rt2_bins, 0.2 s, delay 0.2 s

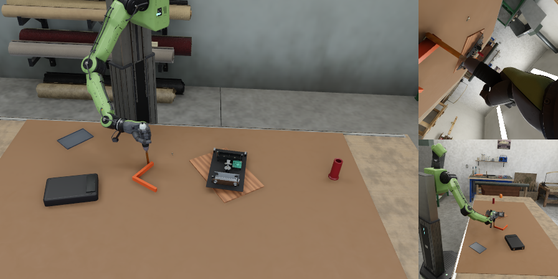R 486 -494 936, 89 -44 4, 44 90 1, 0, tips 35 64 103, 20 38 67, 5 37 66, -10 35 60. Base. Camera 1465 -1413 1953, -46 65 -60, 79 61 4

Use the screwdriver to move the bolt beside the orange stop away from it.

0 126 131 128 127 126 129 255 128 128 128 128 128 128 128 128 128 128 128 128 128 128 128
